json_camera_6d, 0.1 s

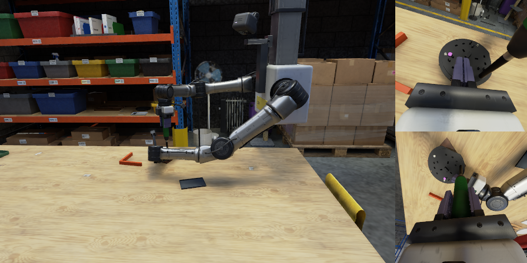R -170 -37 1324, 0 96 29, 56 25 -79, 30. L -212 110 1373, -6 3 100, 100 -4 6, 1. Base. Camera 583, -3 -95 -31
{"right": {"position": [-0.170, -0.037, 1.324], "rotation": [0.830, -0.161, 0.533, 0.557, 0.245, -0.793], "gripper": 0.030}, "left": {"position": [-0.212, 0.110, 1.373], "rotation": [-0.036, -0.999, 0.025, 0.998, -0.035, 0.056], "gripper": 0.001}, "base": [0.000, 0.000, 0.000]}

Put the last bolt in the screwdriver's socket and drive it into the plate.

{"right": {"position": [-0.168, -0.032, 1.326], "rotation": [0.830, -0.161, 0.533, 0.557, 0.248, -0.793], "gripper": 0.000}, "left": {"position": [-0.209, 0.116, 1.374], "rotation": [-0.043, -0.998, 0.035, 0.998, -0.041, 0.054], "gripper": 0.005}, "base": [0.000, 0.000, 0.000]}
